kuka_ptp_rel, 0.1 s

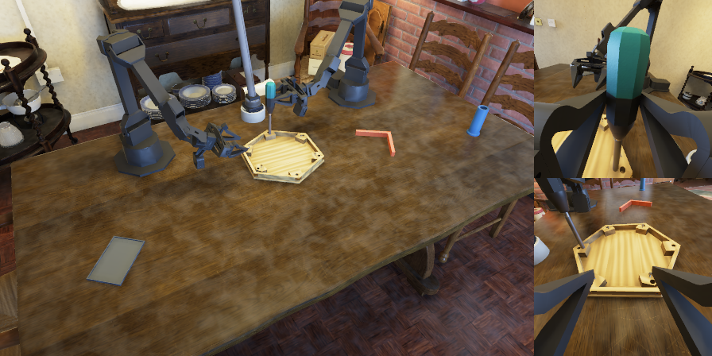R joints 26 -3 142 90 50 -130, 285 -186 866, 4 87 -49, 100 -6 -1, 66. L joints 66 9 130 147 49 24, 180 -11 938, -1 -100 -7, -100 1 4, 34. Camera 1238 -594 1619, -66 35 -66, 47 88 0

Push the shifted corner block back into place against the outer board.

R: GRIP(65.5)
L: PTP_REL {A1 -0.85, A2 0.46, A3 -0.83, A4 -1.23, A5 0.35, A6 2.37}
L: GRIP(23.5)
